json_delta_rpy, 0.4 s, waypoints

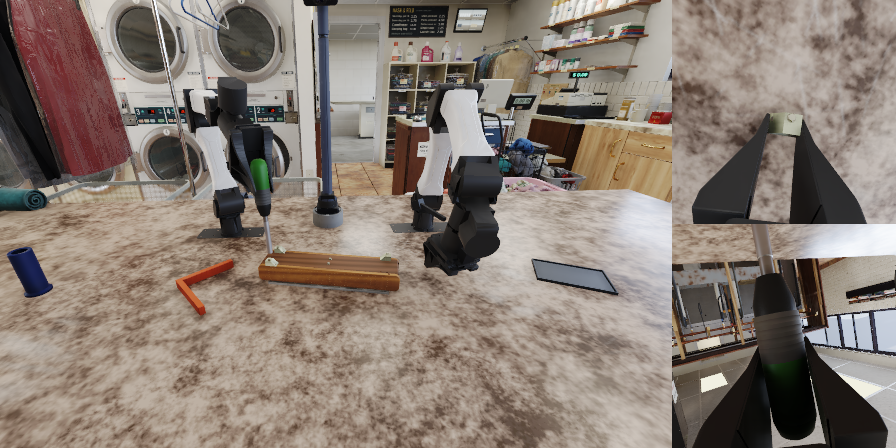R 340 -134 987, 79 48 -39, -52 86 0, 33. L 308 243 785, -23 -7 -97, -28 96 0, 24. Camera 922 -11 1167, -91 4 -41, 5 100 -1

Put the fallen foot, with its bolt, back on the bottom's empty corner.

{"right": {"position": {"x": 0.0, "y": 0.0, "z": -0.1}, "rotation": {"roll": 0.0, "pitch": 0.1, "yaw": 0.0}, "grip": 0.30}, "left": {"position": {"x": 1.2, "y": 0.0, "z": -2.7}, "rotation": {"roll": -2.6, "pitch": 8.4, "yaw": -0.2}, "grip": 0.27}}
